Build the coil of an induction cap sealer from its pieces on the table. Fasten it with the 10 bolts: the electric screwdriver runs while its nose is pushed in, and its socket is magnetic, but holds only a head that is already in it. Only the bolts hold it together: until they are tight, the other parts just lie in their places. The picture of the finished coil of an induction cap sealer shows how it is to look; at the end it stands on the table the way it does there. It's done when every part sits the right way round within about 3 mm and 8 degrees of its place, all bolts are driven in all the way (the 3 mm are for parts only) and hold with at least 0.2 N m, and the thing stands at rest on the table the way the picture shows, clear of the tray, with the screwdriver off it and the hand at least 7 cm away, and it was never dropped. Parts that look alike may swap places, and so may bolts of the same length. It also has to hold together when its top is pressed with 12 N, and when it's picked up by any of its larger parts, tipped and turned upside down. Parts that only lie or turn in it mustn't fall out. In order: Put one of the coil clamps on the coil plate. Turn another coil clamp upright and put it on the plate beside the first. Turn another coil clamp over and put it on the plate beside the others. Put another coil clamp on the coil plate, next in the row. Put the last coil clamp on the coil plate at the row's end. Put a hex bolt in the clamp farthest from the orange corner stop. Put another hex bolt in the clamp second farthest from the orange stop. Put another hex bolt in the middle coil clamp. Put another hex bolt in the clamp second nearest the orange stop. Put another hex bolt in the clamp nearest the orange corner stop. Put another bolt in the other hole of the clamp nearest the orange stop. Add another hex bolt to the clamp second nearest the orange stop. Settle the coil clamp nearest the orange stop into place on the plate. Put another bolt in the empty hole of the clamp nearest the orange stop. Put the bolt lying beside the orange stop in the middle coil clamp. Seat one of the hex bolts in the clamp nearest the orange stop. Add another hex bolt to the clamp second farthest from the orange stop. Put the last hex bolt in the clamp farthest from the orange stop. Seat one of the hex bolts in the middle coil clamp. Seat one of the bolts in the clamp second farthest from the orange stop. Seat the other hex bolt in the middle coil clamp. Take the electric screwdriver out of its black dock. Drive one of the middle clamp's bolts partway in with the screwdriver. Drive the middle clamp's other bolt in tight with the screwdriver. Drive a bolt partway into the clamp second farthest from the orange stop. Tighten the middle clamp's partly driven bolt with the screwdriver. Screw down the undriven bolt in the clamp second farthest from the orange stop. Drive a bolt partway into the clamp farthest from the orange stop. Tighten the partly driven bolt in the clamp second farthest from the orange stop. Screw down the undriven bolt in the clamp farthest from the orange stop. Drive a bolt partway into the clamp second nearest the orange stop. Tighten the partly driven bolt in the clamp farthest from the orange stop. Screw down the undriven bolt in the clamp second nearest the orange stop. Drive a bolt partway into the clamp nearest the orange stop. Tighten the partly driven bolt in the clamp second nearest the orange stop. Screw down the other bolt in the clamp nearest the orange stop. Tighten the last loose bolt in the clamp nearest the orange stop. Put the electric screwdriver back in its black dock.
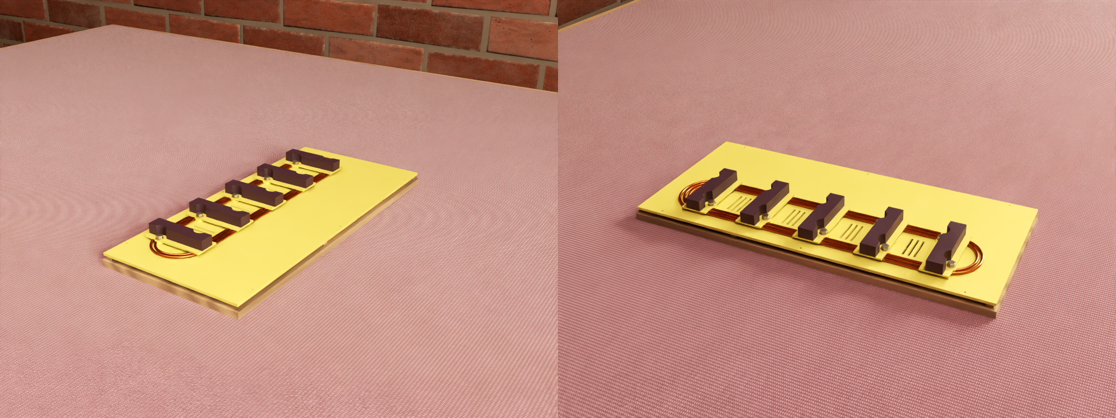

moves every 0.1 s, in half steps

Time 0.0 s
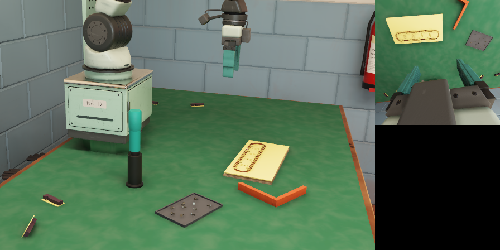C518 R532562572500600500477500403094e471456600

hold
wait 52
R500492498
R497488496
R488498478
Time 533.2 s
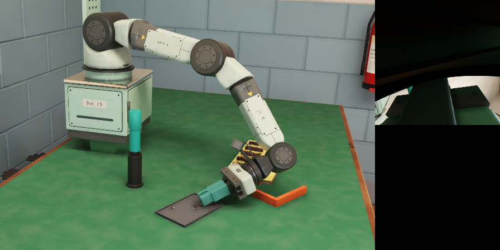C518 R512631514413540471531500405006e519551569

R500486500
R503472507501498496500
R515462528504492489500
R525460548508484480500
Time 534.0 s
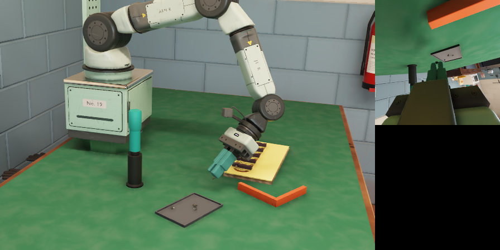C518 R521621533442571461555500417006e520513580

R536500575528468462500
R536502573532470464500
R534502571534470465500
R534500573535468467500
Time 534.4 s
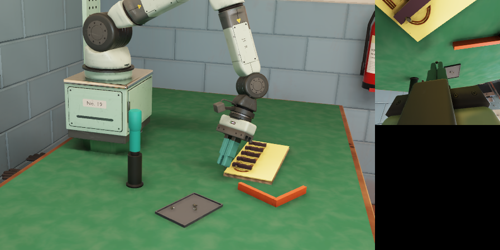C518 R529622550473591470574500432006e513496582

R536502573535468471500
R536506575540468472500
R536510575542468474500
R536514575540470476500
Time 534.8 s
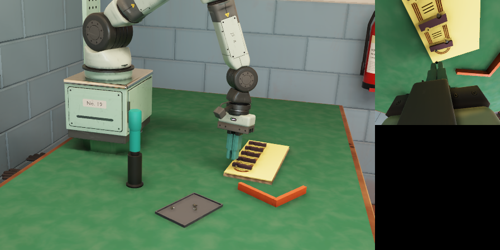C518 R537623566497600494588500452006e504491573

R536518573537474481500
R533520567532478486500
R523524549519488492500
R513526528508496499500
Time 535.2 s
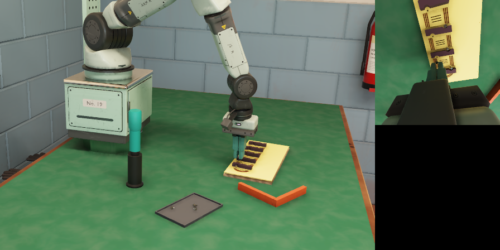C518 R543627578505599512593500464006e501497562

R508520513
R503512506502500500500
hold
hold
hold
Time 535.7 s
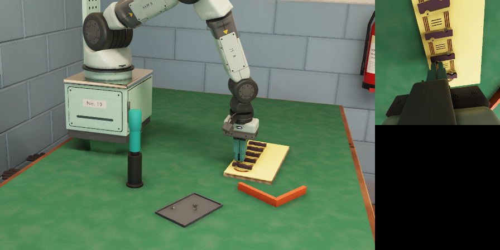C518 R544630580505599514593500464006e503500562

hold
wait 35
R500500498504502499500
R499500496506502499500
hold
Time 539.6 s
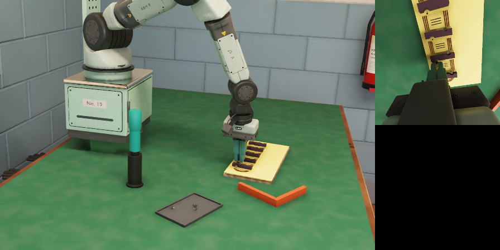C518 R544630579506599516593501463006e501501560

hold
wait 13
R500502500
R500506500
R500508500
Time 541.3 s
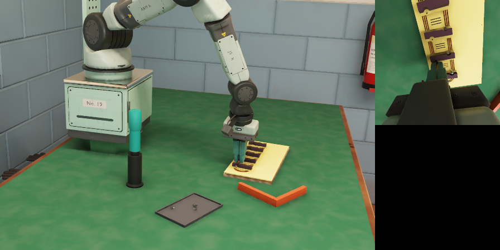C518 R544630579506599516593501463006e501502559

R502506500
R502504500
R500502500
hold
hold
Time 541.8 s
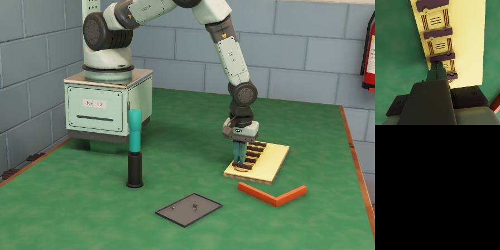C518 R544631579506599516593501463006e502502559

hold
hold
hold
hold
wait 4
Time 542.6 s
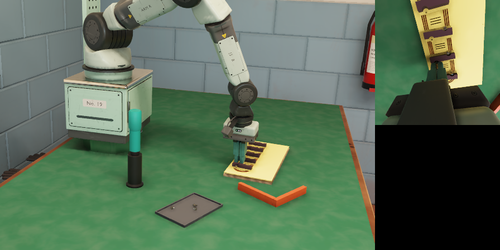C518 R544631579506599516593501463006e502502559

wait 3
R500500500502496500500
R500500500502494500500
hold
hold
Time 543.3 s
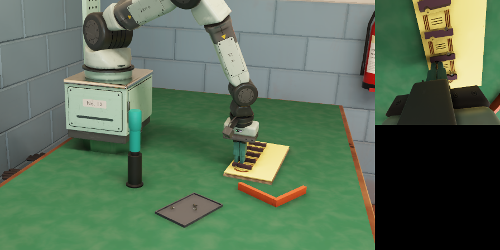C518 R544631579505598517594501466006e501503558

hold
hold
hold
hold
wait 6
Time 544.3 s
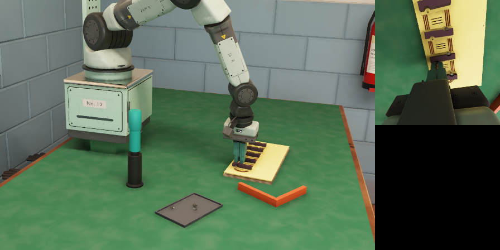C518 R544631579505598517594501466006e501503558

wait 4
R500500500500500500496
R500502500
R500504500
R500504500500500500509
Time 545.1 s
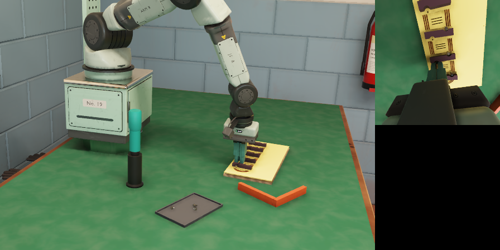C518 R544631579505598517594501466005e501503558

hold
hold
hold
R500500500500500500509
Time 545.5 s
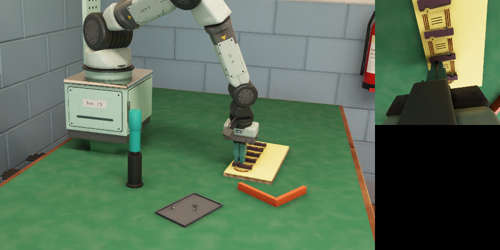C518 R544632579505598517594501466006e501503558

hold
hold
hold
hold
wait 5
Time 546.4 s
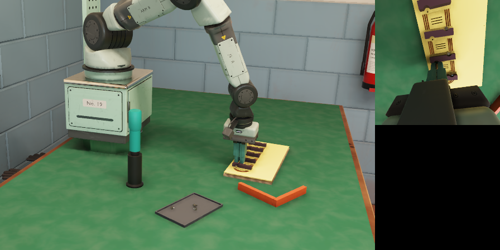C518 R544632579505598517594501466005e501503558

hold
hold
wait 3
R500500500500500500516
hold
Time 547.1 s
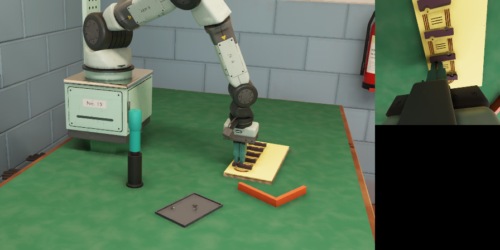C518 R544632579505598517594501466005e501503558

hold
hold
hold
hold
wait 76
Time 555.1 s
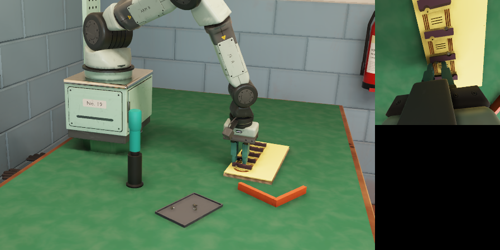C518 R544632579505598517594501466021e501503558

R500496498
R499488496500504500500
R497484496500514500500
R495484497500534500500
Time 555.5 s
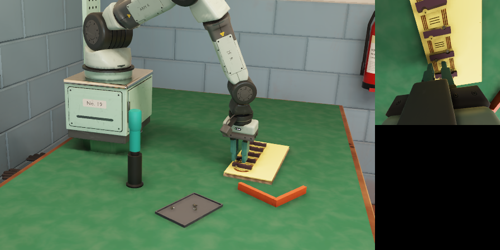C518 R544629579507598517591501458021e500501558

R493488497498550500505
R494494499498558502500
R496496501500560500500
R498496498500558500500
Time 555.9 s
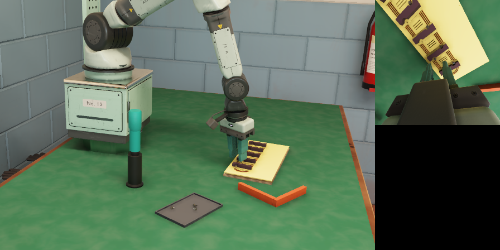C518 R542628578513598512565501424026e503495566

R500496498498558500500
R500496500498560500500
R500498500498558502500
R502498500500558502504
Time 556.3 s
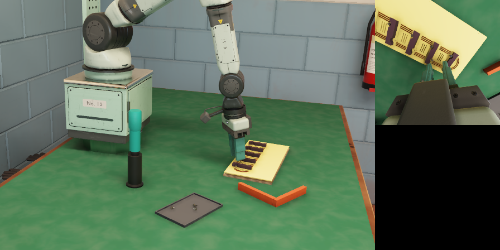C518 R542627578515599505525501403026e507492576

R504498501500558500503
R502498502498556500500
R502498502498558500500
R504498501500560500500
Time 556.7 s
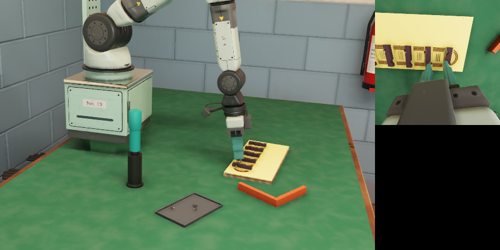C518 R543627578516599497481500402029e510491585

R506498501500560502500
R506498499500558502500
R506500499500558500500
R506500499500558500506
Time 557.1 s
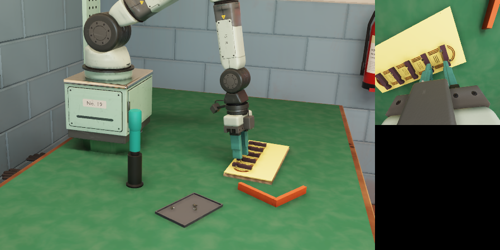C518 R545626578513599491440501420029e514491594

R508500501500558502500
R508502499500558502500
R510502498500558500497
R511500496500558500500
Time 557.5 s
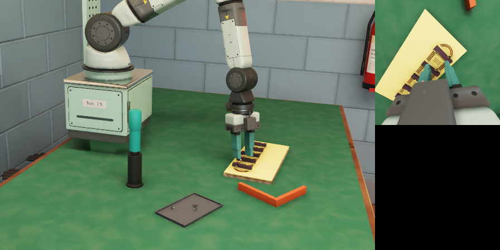C518 R547627578507599487411500454032e517493604

R511498496500558500500
R511500496500558500500
R509500494500556500500
R511502494500558500500
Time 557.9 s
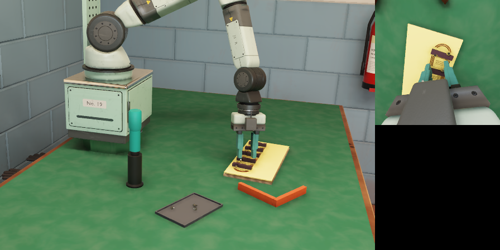C518 R549627577501599486400500497032e520497614

R511502492500558500500
R509506492500558500500
R509508492500548500500
R506510497500524500500
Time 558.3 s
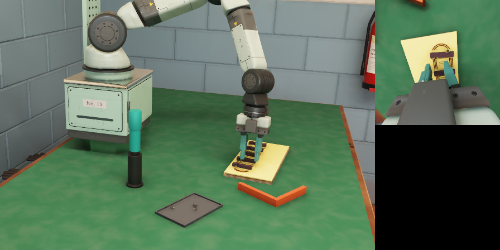C518 R551628575495599487406500534032e523503620

R502508498500508500500
R500504500
hold
hold
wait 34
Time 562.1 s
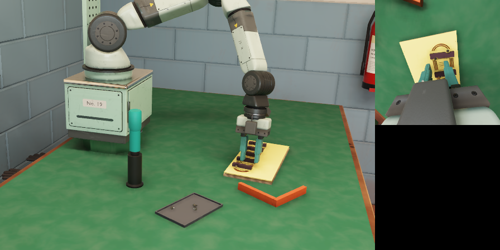C518 R551629575495599487406500535032e523505620

R500500500506500499493
R498496498517500495500
R497492496528500489500
R495492497536500485493
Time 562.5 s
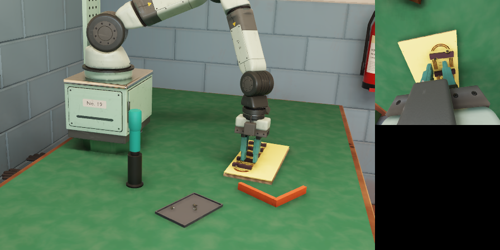C518 R550628575499600499406500535025e522501609

R497494496538500487500
R499500496532500488493
R500506500523500492500
R500508500511500496496
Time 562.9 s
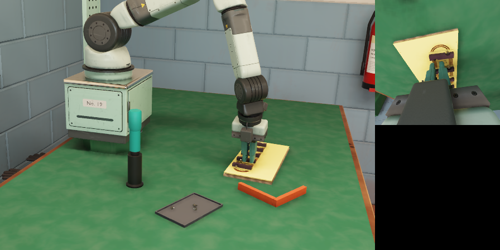C518 R550628574508597521406500535011e517499589

R500506500
R500504500500500500497
hold
hold
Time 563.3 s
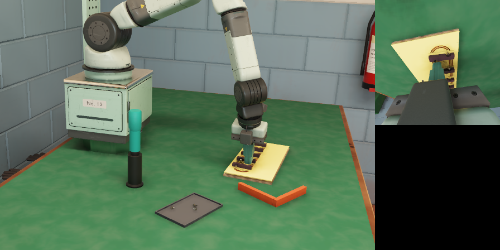C518 R550629574508597523406500535000e517500587

hold
hold
hold
hold
hold
hold
hold
hold
hold
R500502498
R500504498
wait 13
R500502500
hold
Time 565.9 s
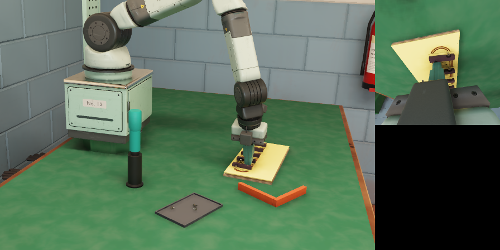C518 R550629574508597523406500535000e517500587

hold
hold
hold
R500502500
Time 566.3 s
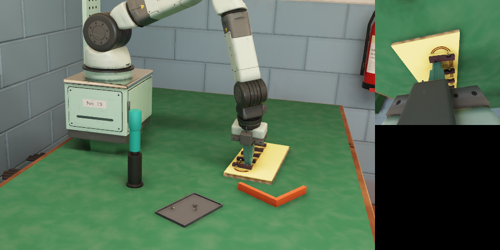C518 R550629574508597523406500535000e517500587

hold
hold
R498502502
hold
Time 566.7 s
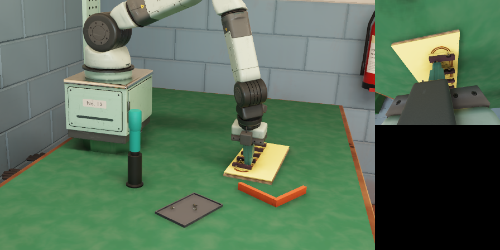C518 R550629574508597523406500535000e517500587

R498502502
R499502504
hold
hold
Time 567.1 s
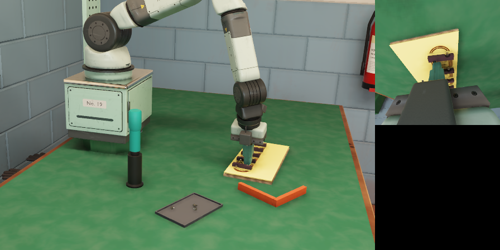C518 R550630575508597523406500535000e517500587

R500502502
R499502504
hold
R500500502
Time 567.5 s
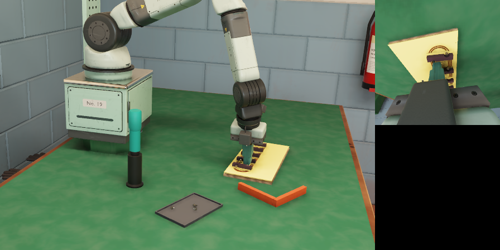C518 R549630575508597523406500535000e517500587

R500500502
hold
R500498500
R500494500
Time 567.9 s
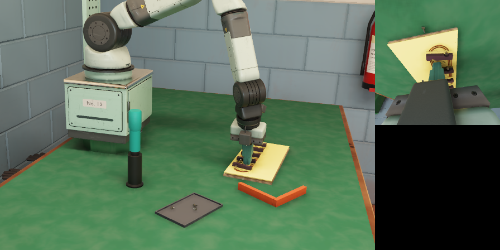C518 R550630575508597523406500535000e517500587

R500492500
R502494500
R504496499500500500525
R506496499
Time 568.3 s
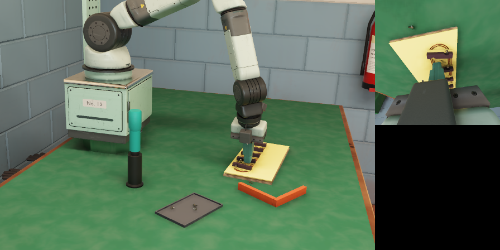C518 R550628575508597523406500535002e517499588

R507496497
hold
hold
hold
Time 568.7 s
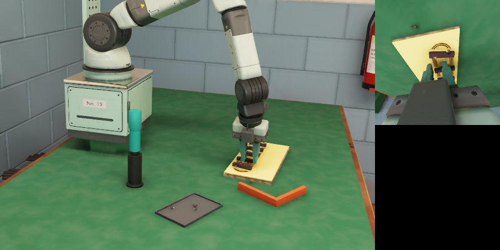C518 R551628575508597523406500535025e517499588

hold
hold
Re493496483
hold
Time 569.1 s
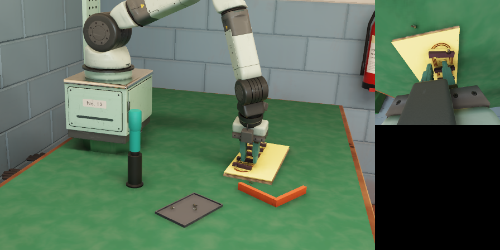C518 R551628575508597523406500535025e516499587

hold
hold
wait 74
R500494500500496500500
R498486498502488500505
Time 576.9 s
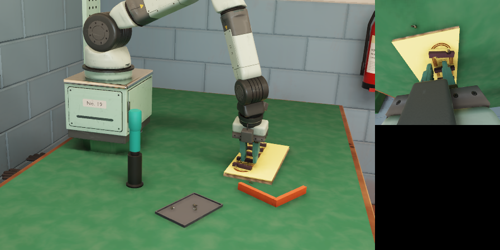C518 R551627575508597523406500534025e516499586

R496484499504472499500
R493488497508456499509
R491490496510446498500
R489492494510444498506
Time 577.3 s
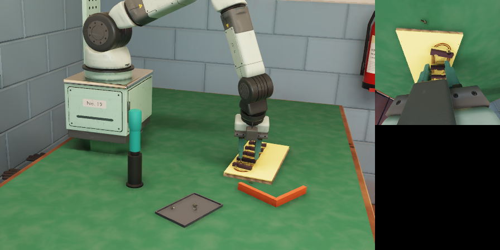C518 R549624574501596529400500505036e515499583

R489492498508444501500
R489492496509444502500
R487492496509442504500
R487494494509442504500
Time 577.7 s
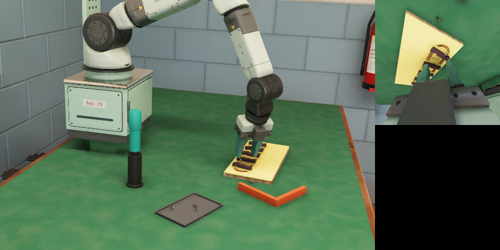C518 R547623573487593533407500462042e515501581

R489496496509444504500
R489496496507444507505
R487496496507444507500
R487496494505446507500
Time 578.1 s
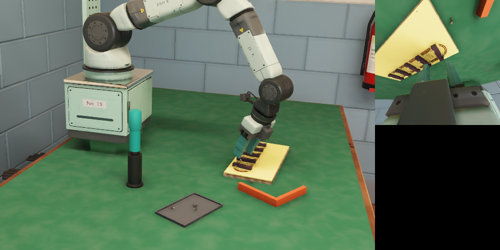C518 R544622573469591529432500427044e518505582

R489500494503460506500
R491506498503478504497
R494508499500492502500
R498504500500498500500
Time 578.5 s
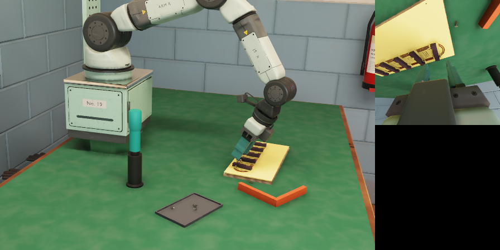C518 R542622572461589524448500415044e519507583

R500500500
hold
hold
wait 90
R500504500500500500493
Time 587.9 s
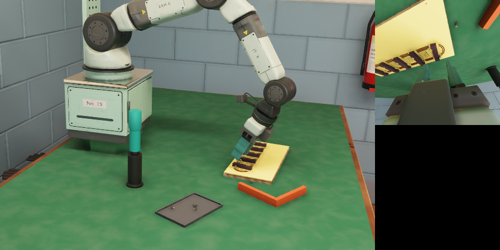C518 R542622572462589524448500415044e519507583

R502514500
R502522500500498500500
R502528500500498500493
R502530500500498500500
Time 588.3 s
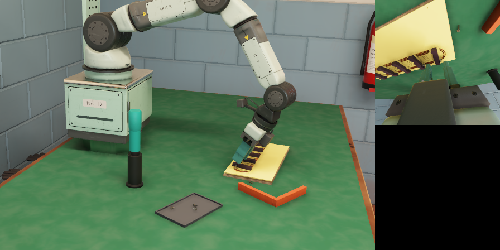C518 R542627572461589524448500414030e520511583

R500520500500498500495
R500512500
R500504500
hold
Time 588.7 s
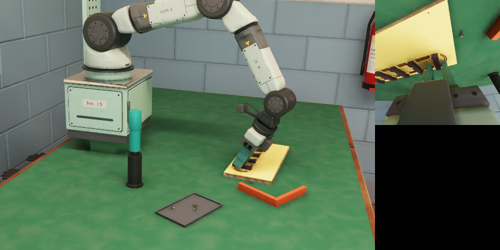C518 R542630572461589523449500414025e521514583

hold
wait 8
R500500500500500500497
hold
R500500500500500500497
